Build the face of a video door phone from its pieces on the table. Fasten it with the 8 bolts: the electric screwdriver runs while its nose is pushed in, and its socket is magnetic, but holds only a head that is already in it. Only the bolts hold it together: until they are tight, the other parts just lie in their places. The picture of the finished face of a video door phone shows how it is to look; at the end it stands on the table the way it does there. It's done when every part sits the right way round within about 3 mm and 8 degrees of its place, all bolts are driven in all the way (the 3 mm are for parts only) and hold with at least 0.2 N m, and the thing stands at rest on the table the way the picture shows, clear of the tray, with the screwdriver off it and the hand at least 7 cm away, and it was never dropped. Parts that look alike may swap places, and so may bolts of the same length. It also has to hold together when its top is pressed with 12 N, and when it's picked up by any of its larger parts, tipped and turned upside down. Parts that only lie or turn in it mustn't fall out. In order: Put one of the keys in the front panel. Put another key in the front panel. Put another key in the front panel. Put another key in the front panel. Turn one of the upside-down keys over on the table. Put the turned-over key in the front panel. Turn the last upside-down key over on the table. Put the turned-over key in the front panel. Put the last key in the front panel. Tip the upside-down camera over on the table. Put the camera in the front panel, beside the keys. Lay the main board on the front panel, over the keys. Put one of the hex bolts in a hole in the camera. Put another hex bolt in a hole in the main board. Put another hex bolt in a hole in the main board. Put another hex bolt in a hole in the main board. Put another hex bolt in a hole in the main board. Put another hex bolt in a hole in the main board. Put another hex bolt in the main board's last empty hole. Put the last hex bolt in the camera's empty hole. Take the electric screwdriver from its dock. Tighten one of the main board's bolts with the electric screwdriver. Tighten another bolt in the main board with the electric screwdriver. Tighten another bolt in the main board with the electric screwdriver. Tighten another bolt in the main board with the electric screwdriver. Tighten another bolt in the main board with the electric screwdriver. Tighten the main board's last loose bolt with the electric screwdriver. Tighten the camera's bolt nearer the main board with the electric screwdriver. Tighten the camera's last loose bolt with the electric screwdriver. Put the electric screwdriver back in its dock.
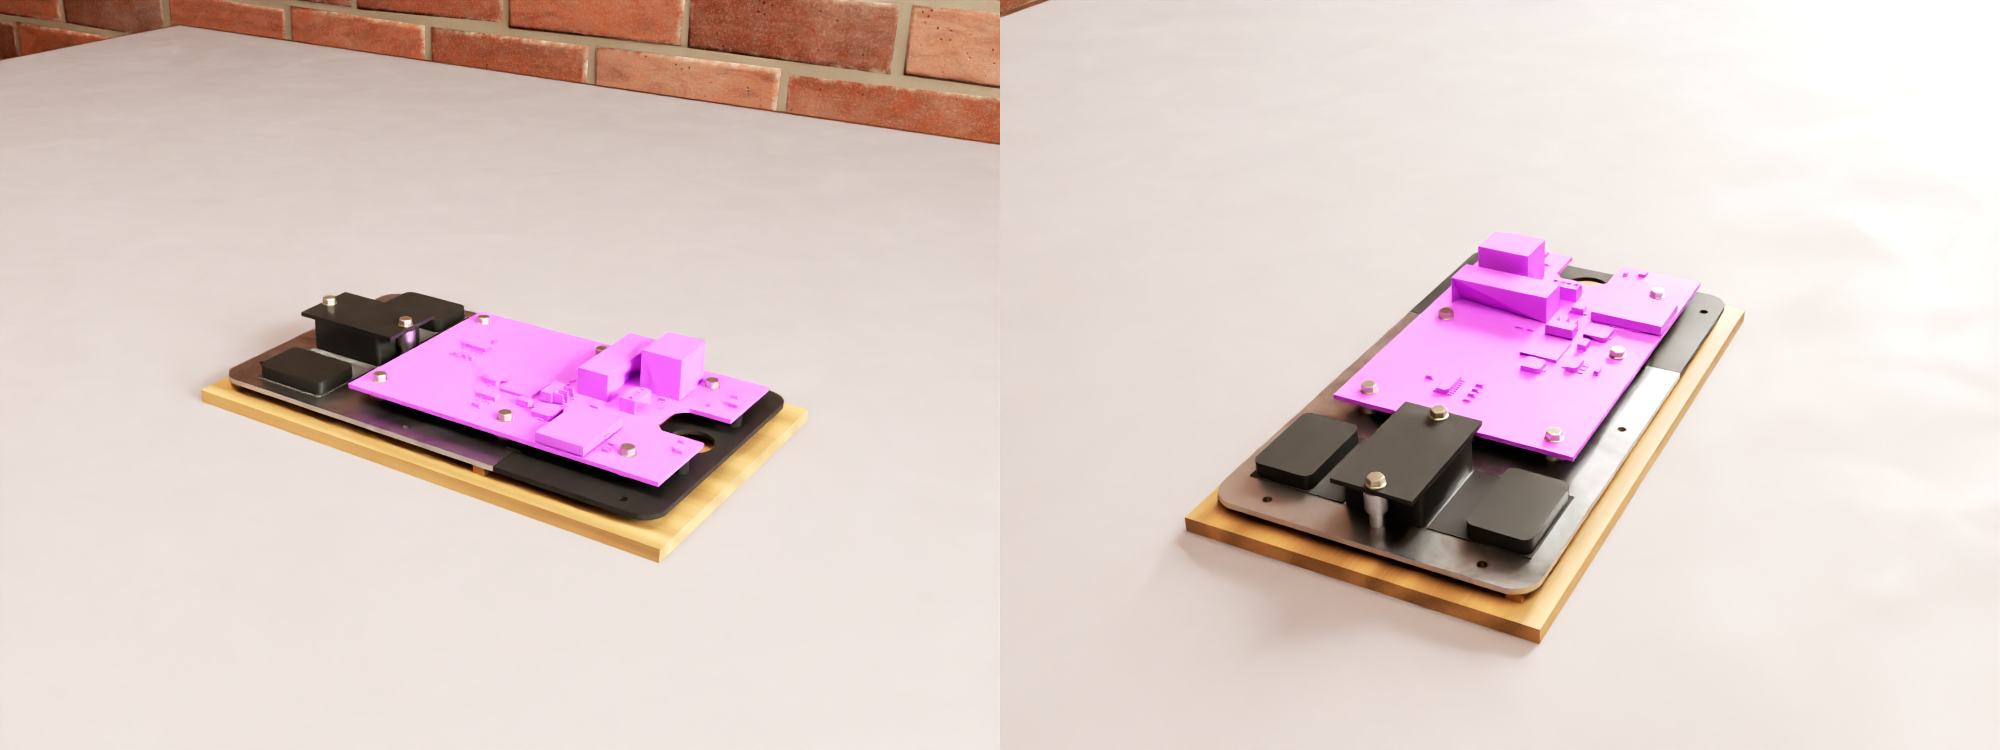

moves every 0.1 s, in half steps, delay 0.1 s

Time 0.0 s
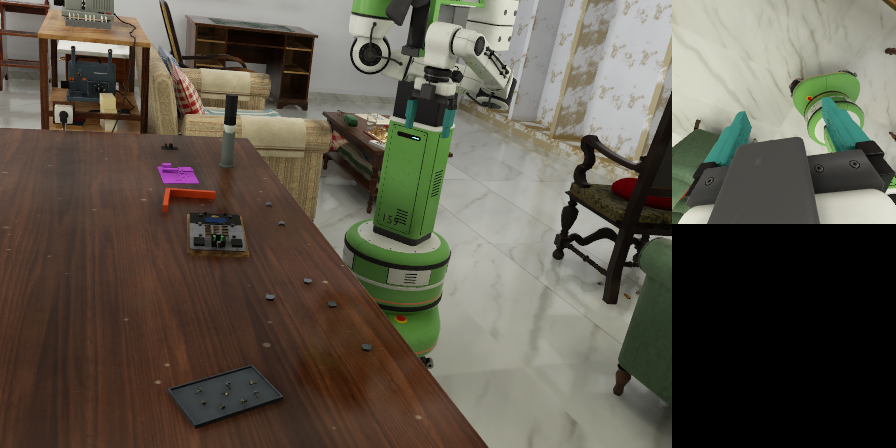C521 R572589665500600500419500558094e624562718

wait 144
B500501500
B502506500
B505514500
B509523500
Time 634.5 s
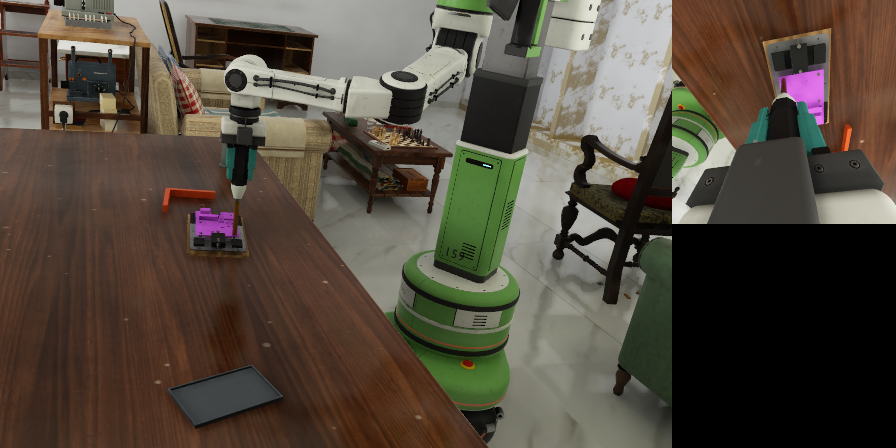C521 R461616607500600500402500481034e541555589

hold
hold
hold
hold
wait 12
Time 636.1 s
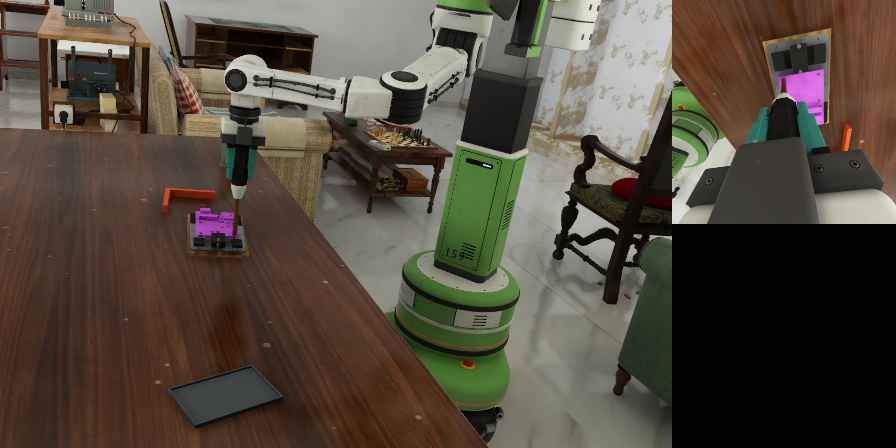C521 R461616607500600500402500481034e541555589

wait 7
R500506500
R501504497501500502500
R501502493503500503500
R503502486510500502500
R503502477516500502500
R507504469522500506500
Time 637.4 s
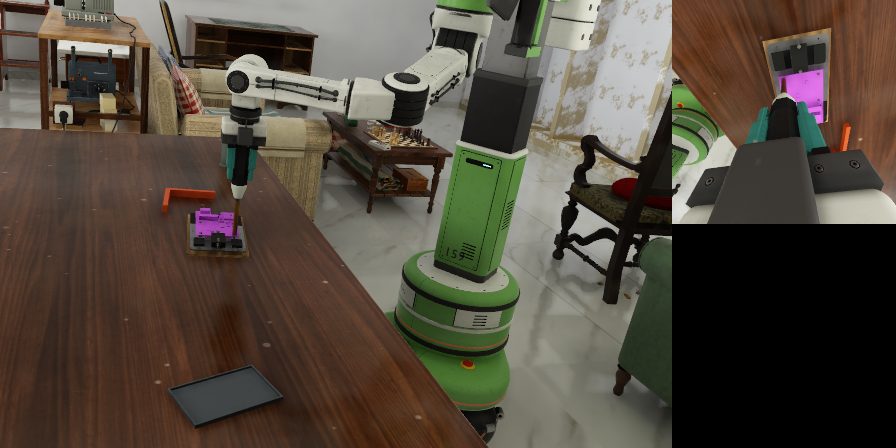C521 R461615606499600504402499481034e543556589

R508508462528500506500
R507510460528500506500
R506508463526500506500
R506504472519500505500
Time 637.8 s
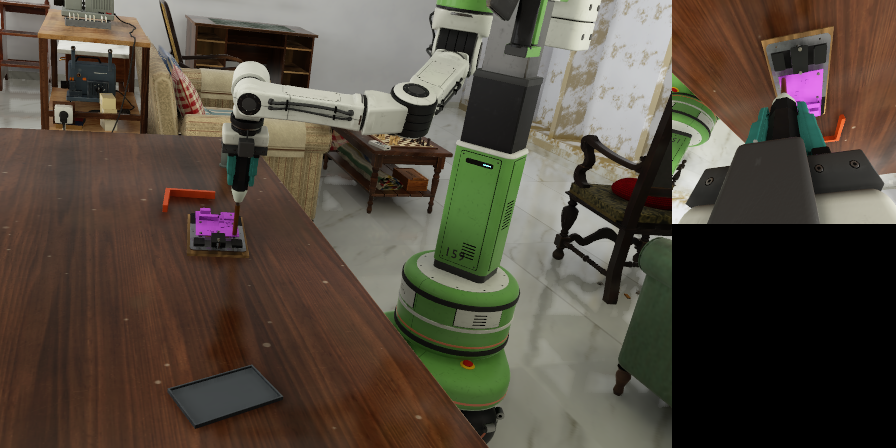C521 R462616599495597524402500480034e547561588

R503498481514500503500
R500486496503500501500e502490495
R499476507491500499500
R489470515480500498500
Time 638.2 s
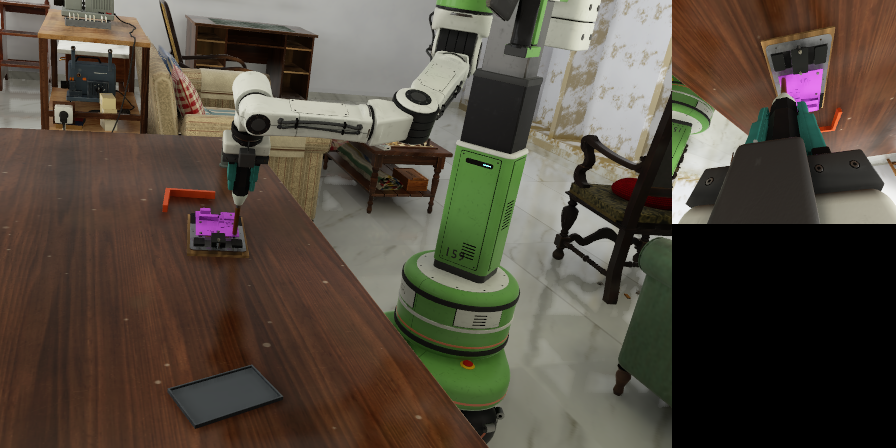C521 R463616595493594534402499480034e548563588

R478468520472500494500
R467472520467500494500
R462478513467500494500
R464486506474500494500
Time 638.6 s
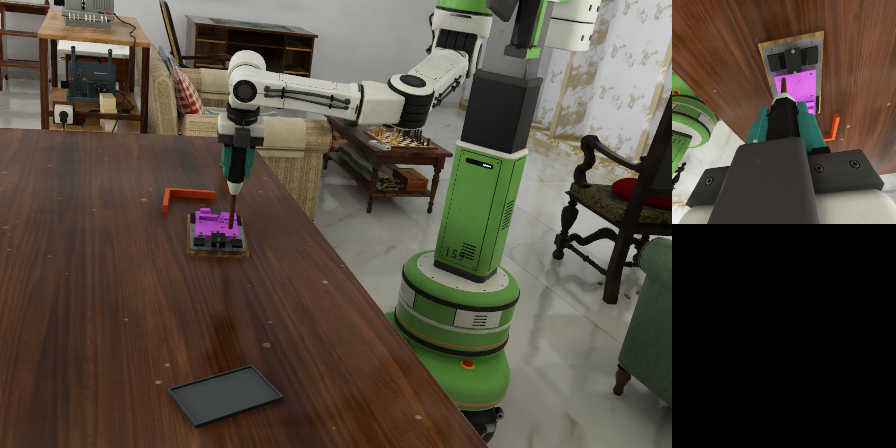C521 R460611598495598519402499481034e543555588

R470492501481500495500
R483496501488500498500
R494496500494500500500
hold
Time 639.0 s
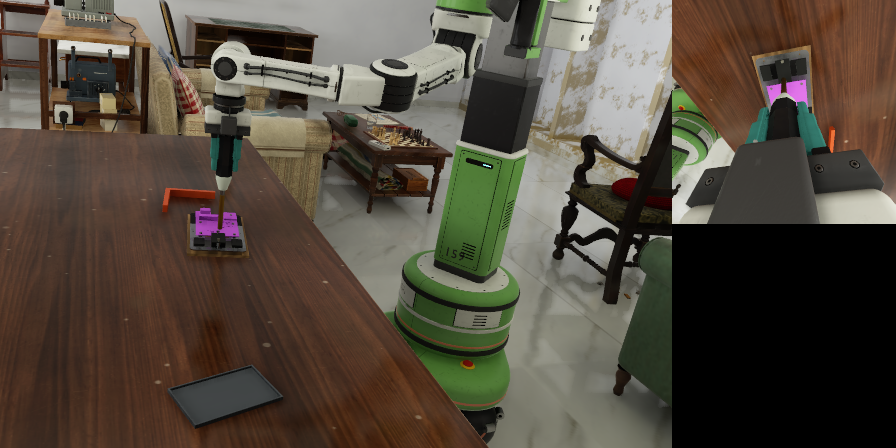C521 R453609599500600500402500481034e535550591

hold
hold
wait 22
R499498503
hold
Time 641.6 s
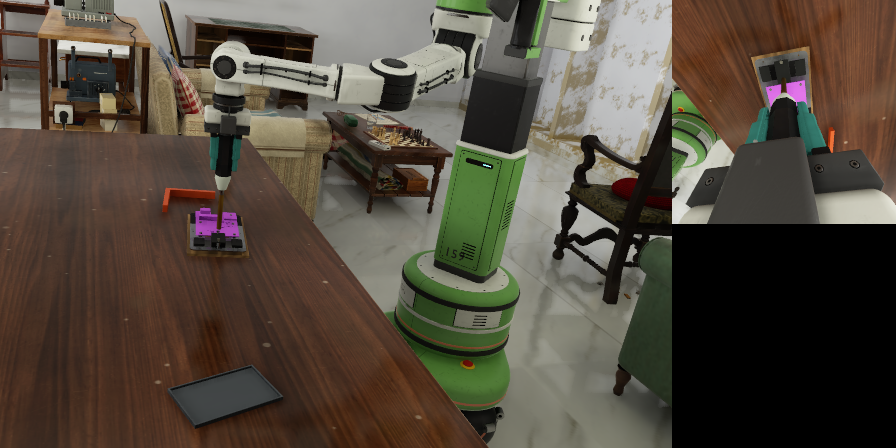C521 R453609599499600500402499481034e535550591

R500500504
R499504507
R499504509
R500504511
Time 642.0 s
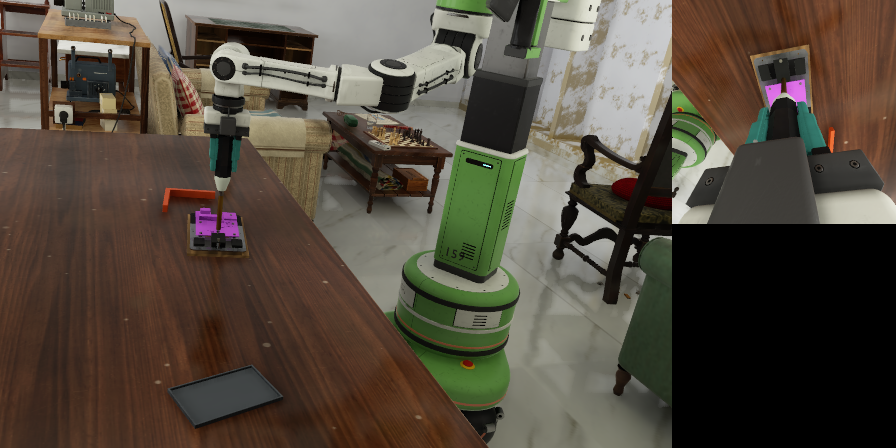C521 R452610600499600500402499481034e534551592

R499502509
R499504507
R499502503
R500502500e499496498
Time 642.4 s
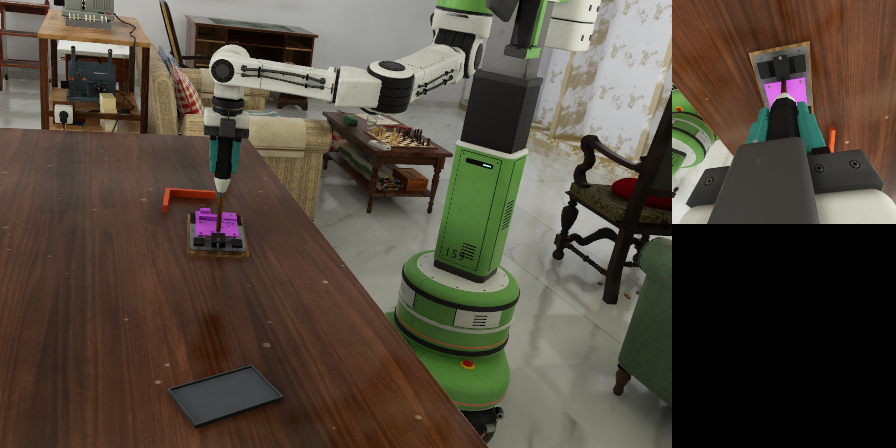C521 R452612601499600499402499481034e534551592

R500502500
R502504499
hold
R500506500
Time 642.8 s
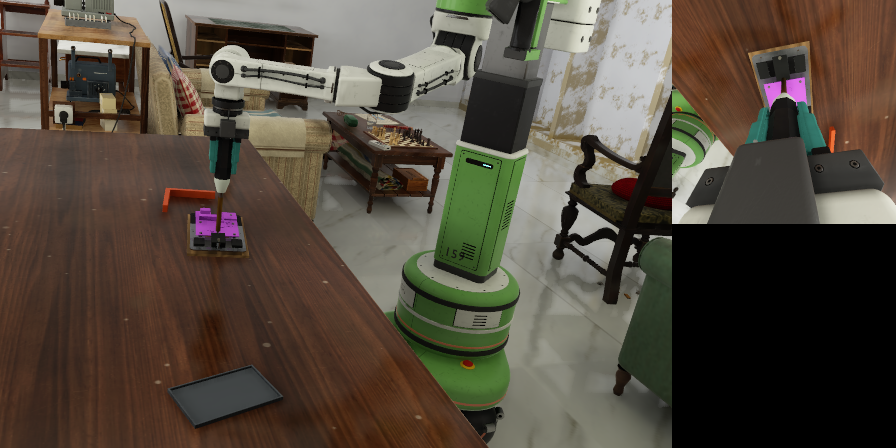C521 R452612601499600500402499481034e534551592

R501506502
R501508502
hold
R502508499
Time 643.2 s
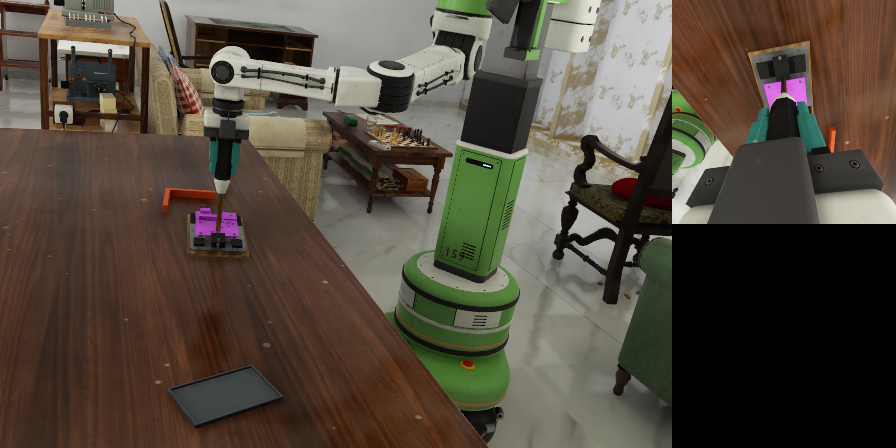C521 R452612601499600500402499481034e534551592

R502510499
hold
R500508500
hold
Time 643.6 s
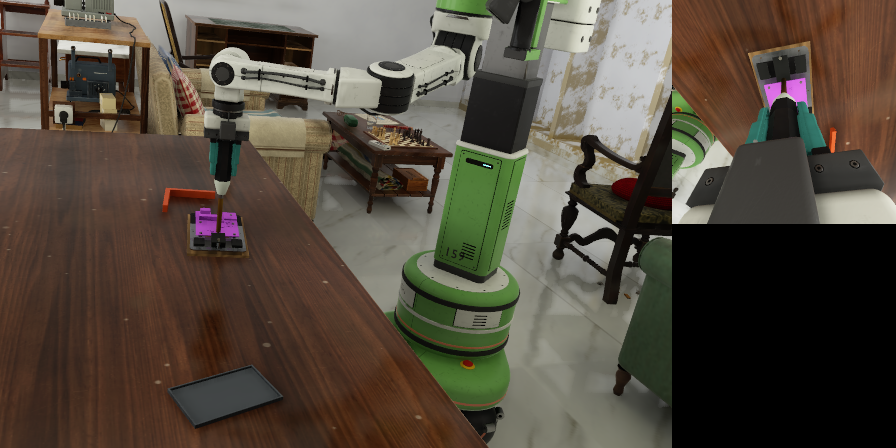C521 R452613601499600500402499481034e534552592

hold
hold
R501508502
hold
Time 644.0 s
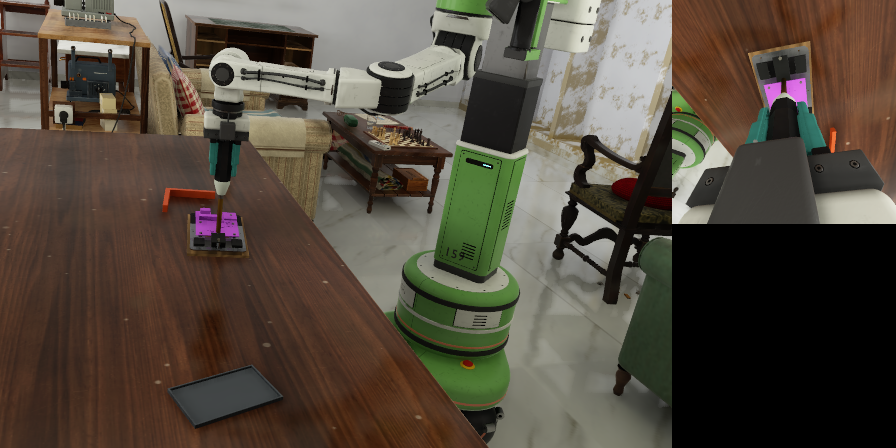C521 R452613601499600500402499481034e534552592

hold
hold
R500508500
hold
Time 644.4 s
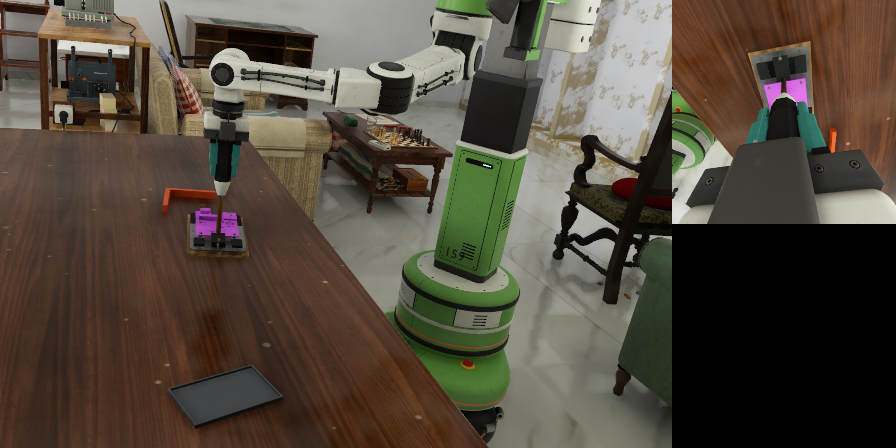C521 R452613601499600499402499481034e534552592

hold
hold
R503508501
hold
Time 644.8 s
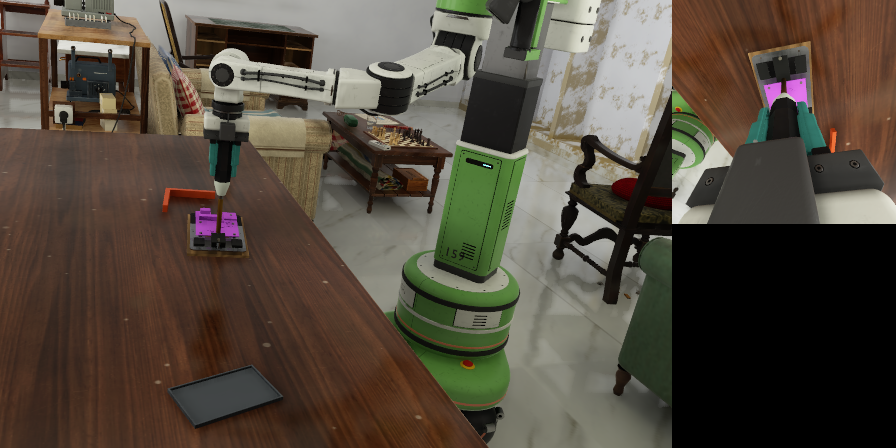C521 R452613601499600500402499481034e534552592

R500508500
R500508500
hold
R501508502
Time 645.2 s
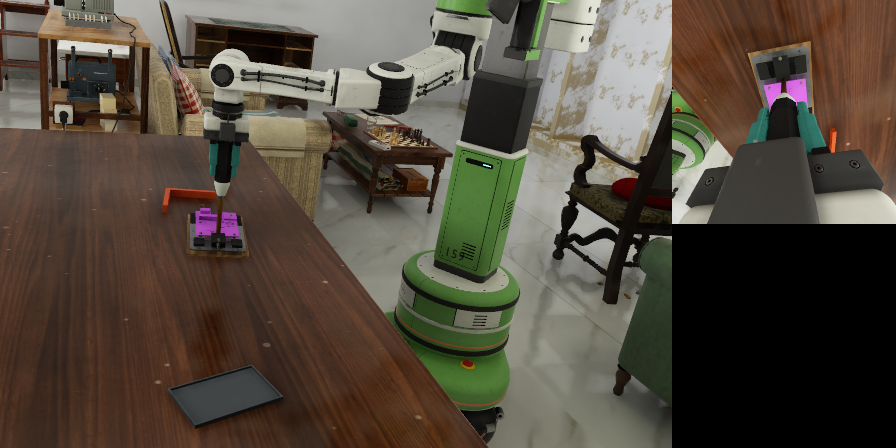C521 R452614601499600499402499481034e534552592

hold
hold
hold
R500508500
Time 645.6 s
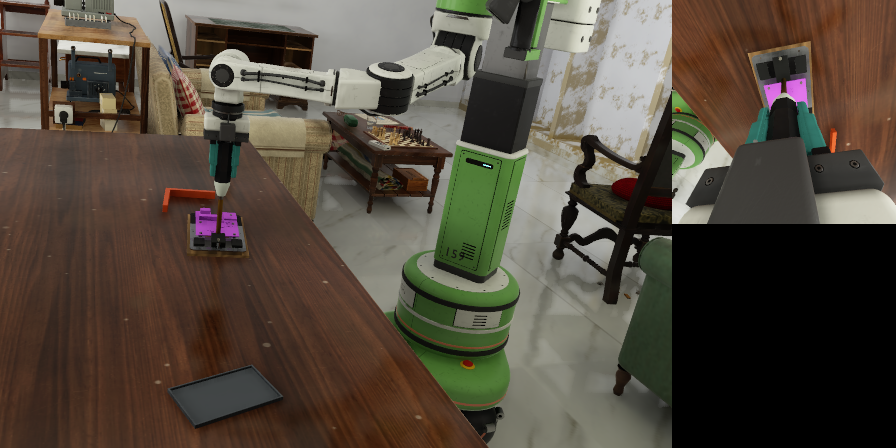C521 R452614601499600499402499481034e534552592

hold
hold
hold
hold
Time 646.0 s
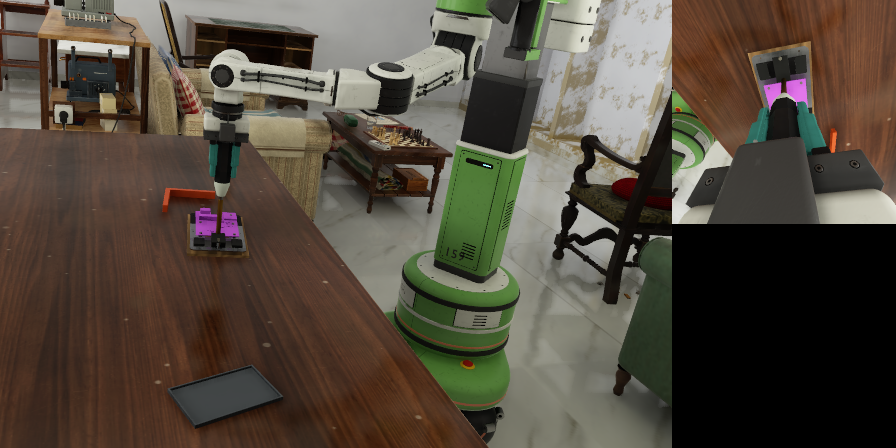C521 R452614601499600500402499481034e534552592

hold
hold
hold
hold
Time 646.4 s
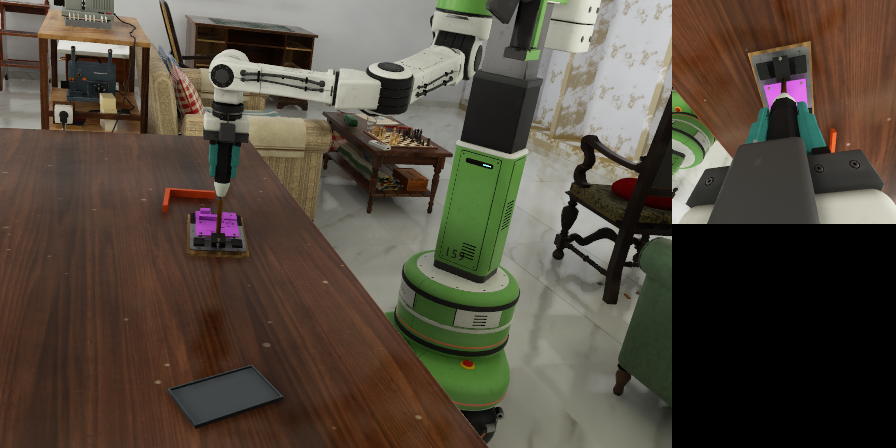C521 R452614601499600499402499480034e534552592

hold
hold
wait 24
R502504499
R501502497503500501500
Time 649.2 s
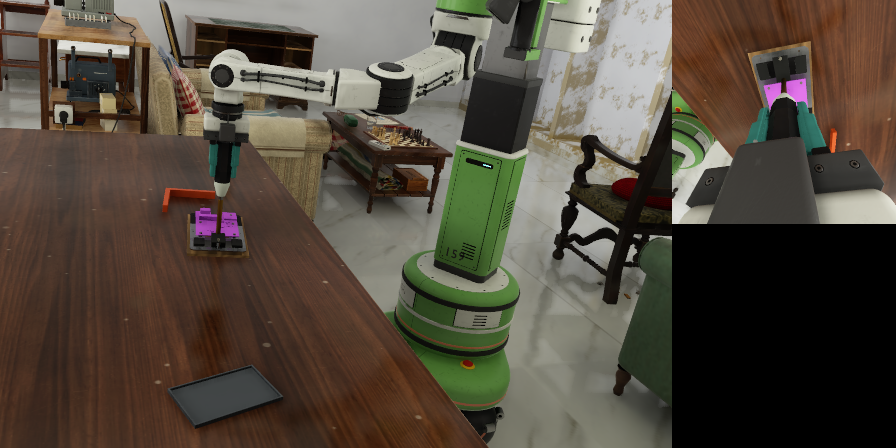C521 R452614601499600499402499481034e534552592

R501502493504500500500
R502502484512500502500
R505502476519500503500
R506504467524500505500
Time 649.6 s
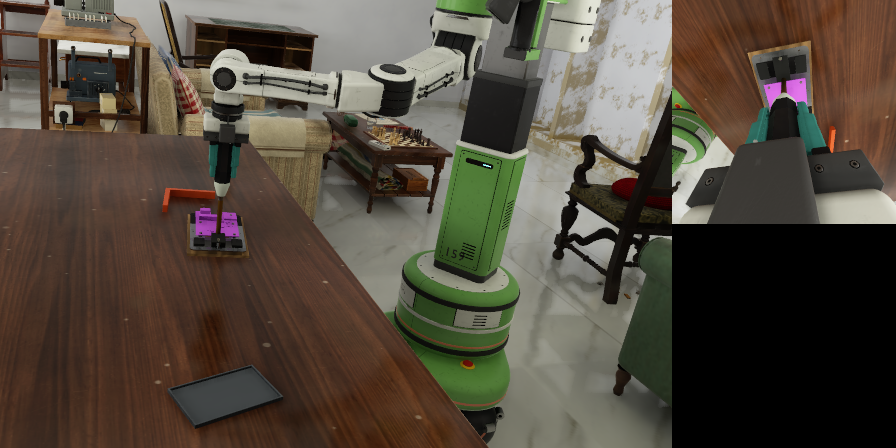C521 R452613599498600506402500481034e535553592

R507508465528500506500
R508508462529500507500
R507508465526500506500
R506504474521498504500
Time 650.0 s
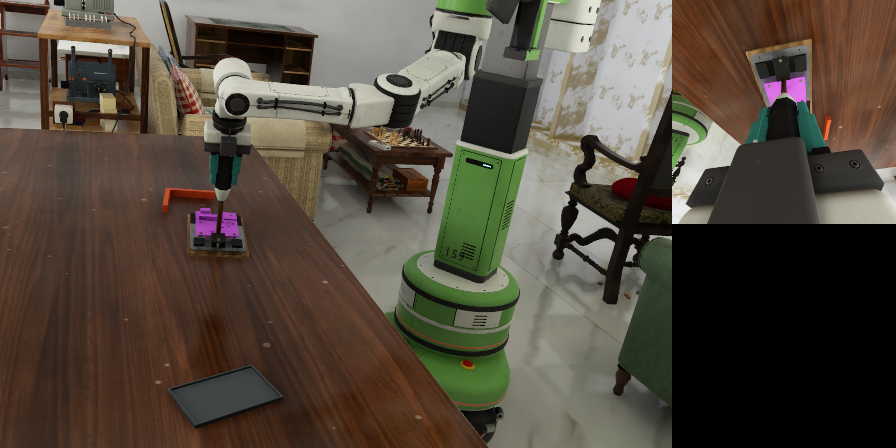C521 R454614592494596527402499481034e538558591

R505496485512498502500
R501486497500500500500
R499476507490502498500e500476496
R498472510479500496500
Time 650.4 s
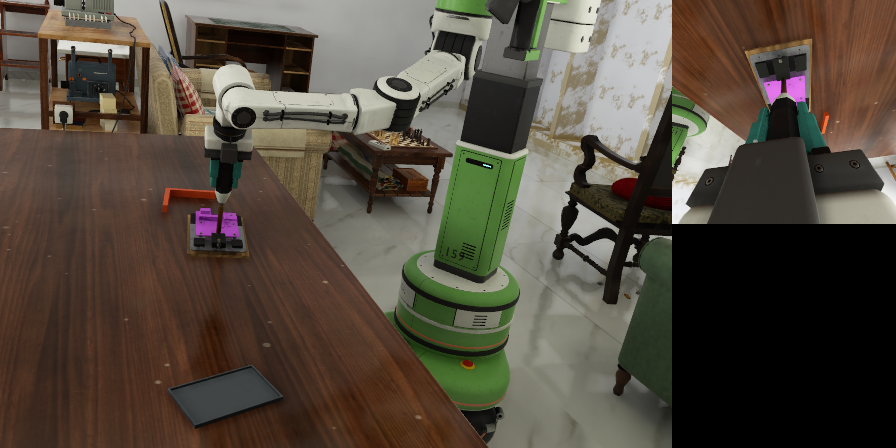C521 R454613590493594532402499480034e538559591

R500476504470500495500
R501480497467500494500
R501484491467500494500
R502492488474500494500
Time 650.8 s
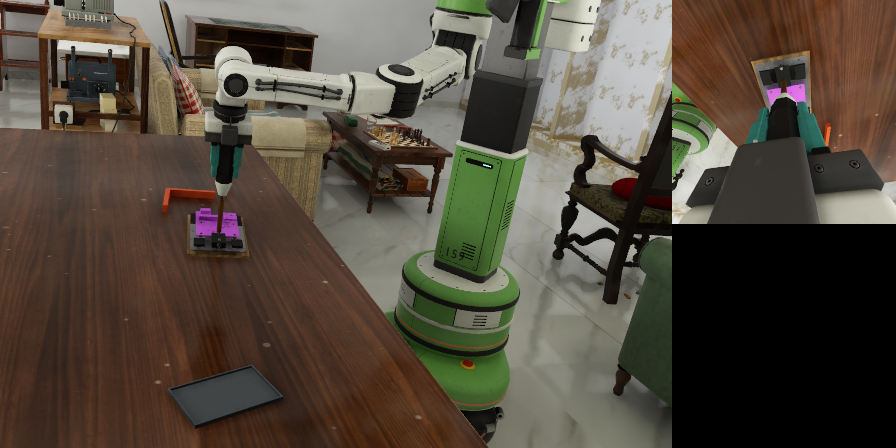C521 R454609590497599511402499480034e538552590

R503494486483500496500
R502496490493500499500
hold
hold
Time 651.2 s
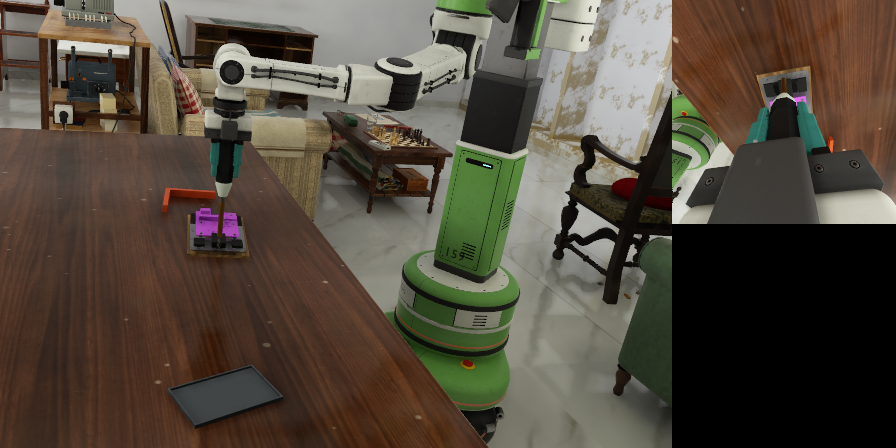C521 R455609587499600500402499480034e537549590

hold
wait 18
R501498502
R499500503
R500502504
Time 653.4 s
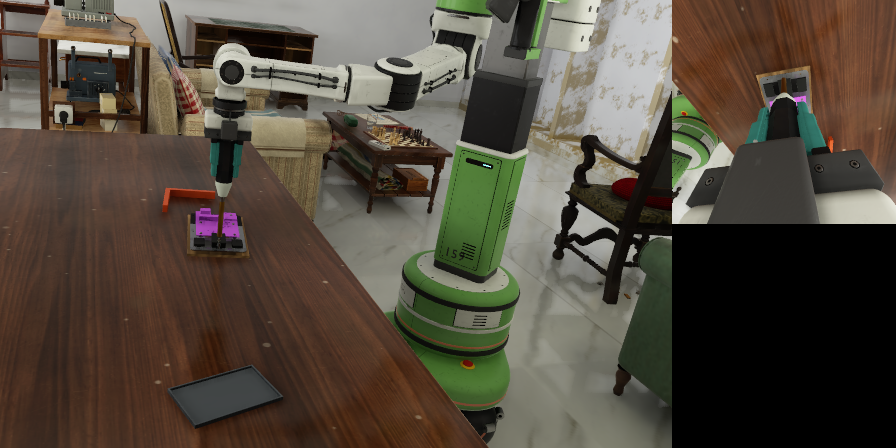C521 R455609587499600500402499480034e537549590

R499504507
R499504509
R499504509
R499504507
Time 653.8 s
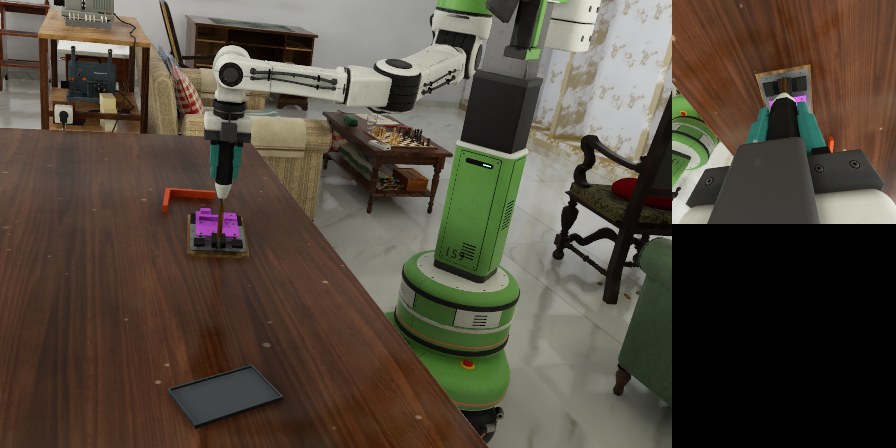C521 R454610589499600500402499480034e537550590

hold
R499502503
R500502500
R500502500
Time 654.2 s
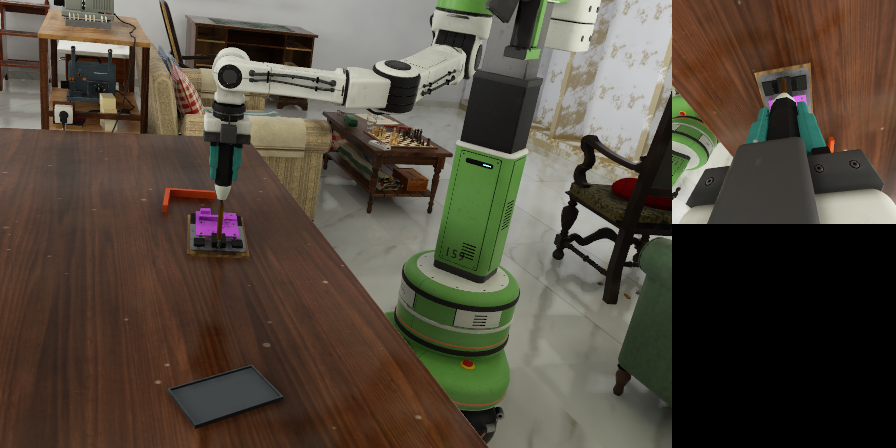C521 R454611589499600500402499480034e537551590

R500504500
hold
R502506499
hold
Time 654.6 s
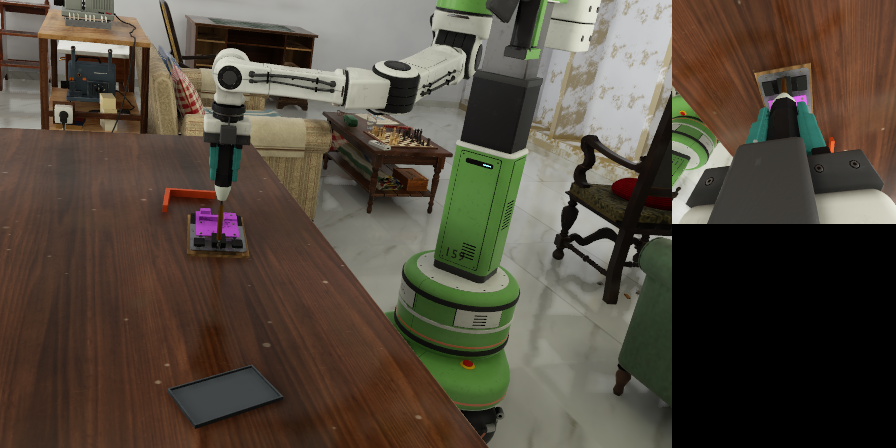C521 R454612589500600500402500480034e536551590

R502506499
R500508500
R501510502
hold
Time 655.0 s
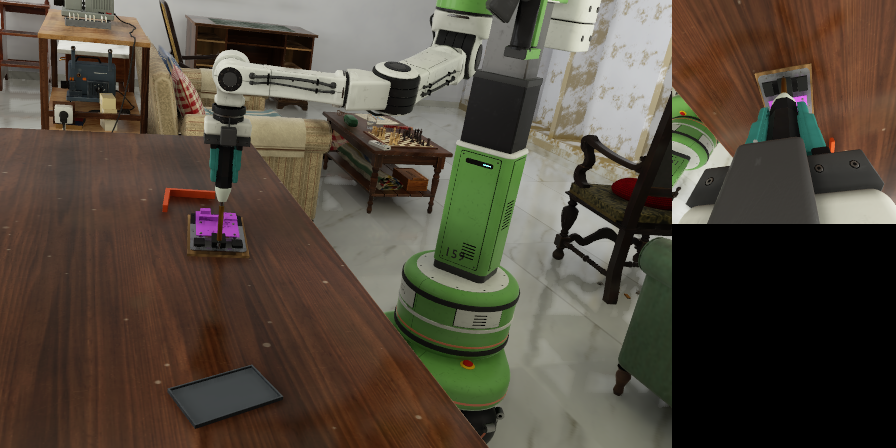C521 R454613589500600501402500480034e537551590

R500508500
hold
hold
hold
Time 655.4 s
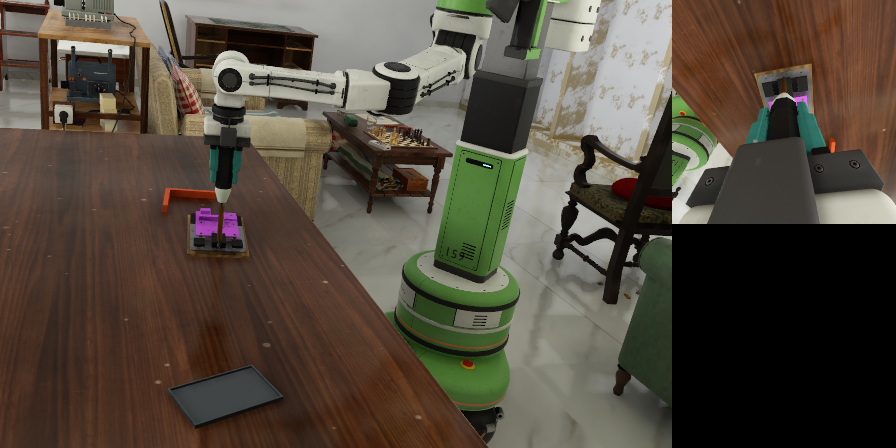C521 R454613589500600500402500480034e537552590

R501508502
hold
hold
hold
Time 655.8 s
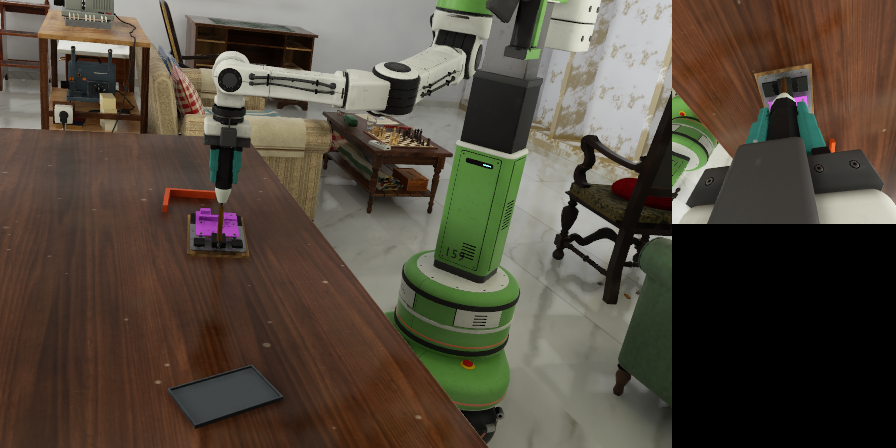C521 R454613589500600500402500480034e537552590

R500508500
hold
hold
hold
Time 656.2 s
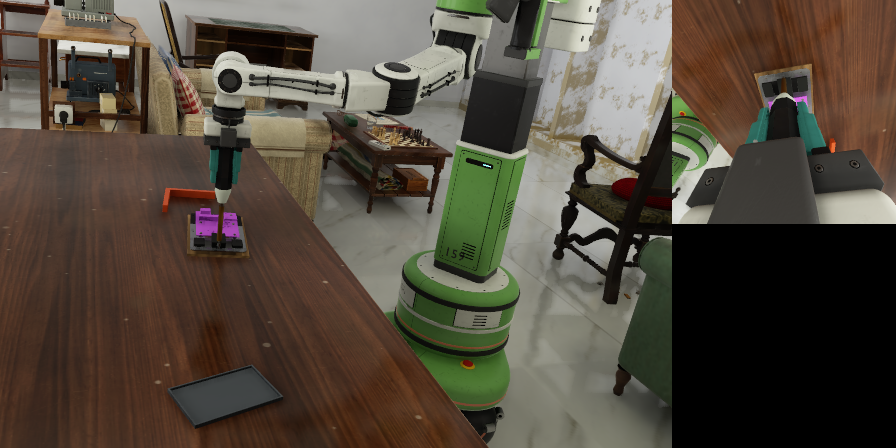C521 R454613589500600500402500480034e537552590

hold
R500508500
hold
hold
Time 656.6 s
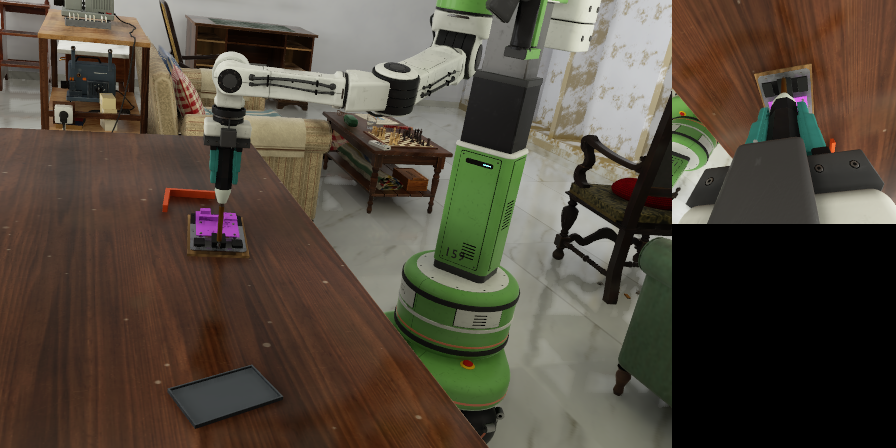C521 R454613589500600500402500480034e537552591

R500508500
hold
hold
hold
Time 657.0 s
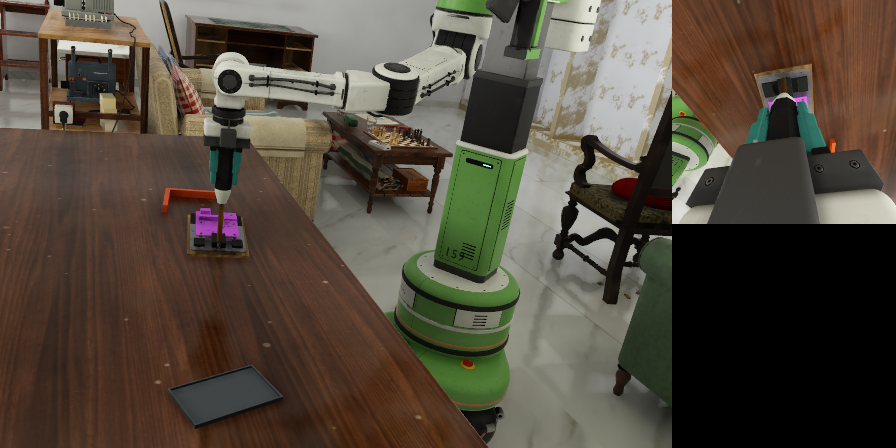C521 R454614589500600500402500480034e536552591

R500508500
hold
hold
R501508502
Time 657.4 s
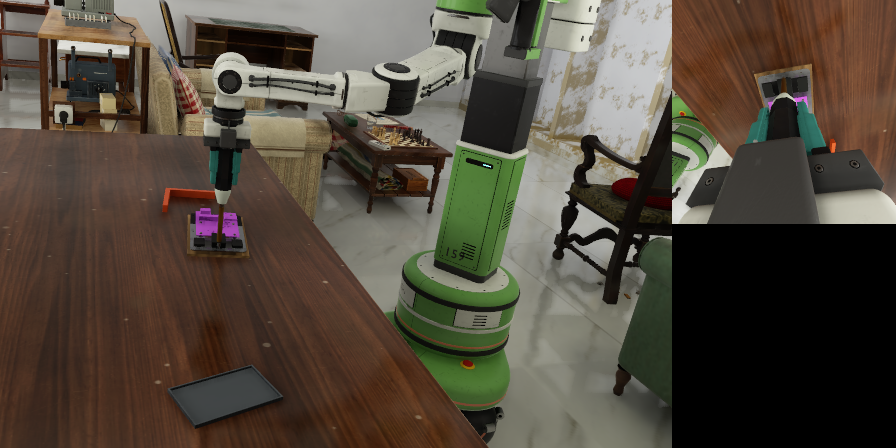C521 R454614589500600500402500480034e536552591

hold
hold
hold
hold
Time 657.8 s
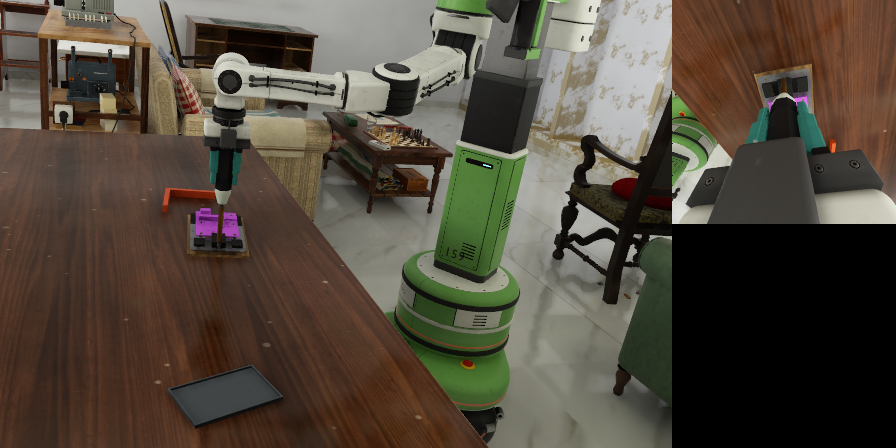C521 R454614589500600500402500480034e537552591

hold
hold
hold
hold
